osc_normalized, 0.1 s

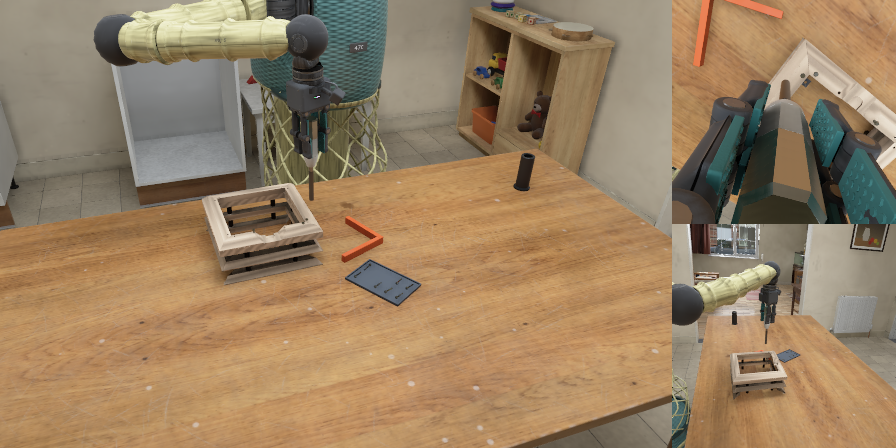R 672 -382 293, 0 3 -100, 24 -97 -3, 31. Base. Camera 1705 -862 816, -74 39 -54, 46 89 1

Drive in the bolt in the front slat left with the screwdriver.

[0.002, -0.141, 0.002, 0.004, 0.008, -0.043, 0.99, 0.000, 0.000, 0.000]
